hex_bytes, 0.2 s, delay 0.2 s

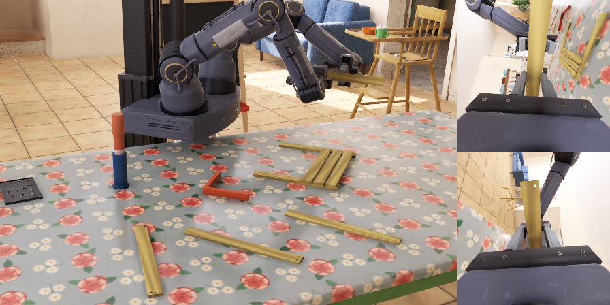R 344 466 1993, 33 0 95, 0 -100 0, 42. L 407 465 1993, -33 0 -94, 0 100 1, 30. Base. Camera 1446, 1 36 93, 100 -2 0

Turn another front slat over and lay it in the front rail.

8008017F7800800800CF58038037FB800800800951800800800
